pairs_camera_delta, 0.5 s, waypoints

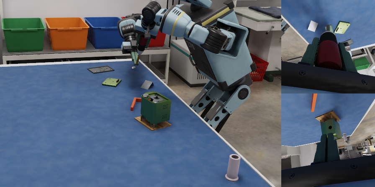R -24 -161 2045, 21 88 -42, 95 -7 31, 1. L 9 -245 1926, -20 62 76, -94 -33 2, 37. Base. Camera 807, 5 -93 -37

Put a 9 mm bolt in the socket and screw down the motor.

R: position x=+1 y=+0 z=+0 rotation rx=-0.7 ry=+0.0 rz=-0.1 grip=+13 | L: position x=+0 y=+0 z=+1 rotation rx=+0.0 ry=+0.1 rz=+0.1 grip=-37
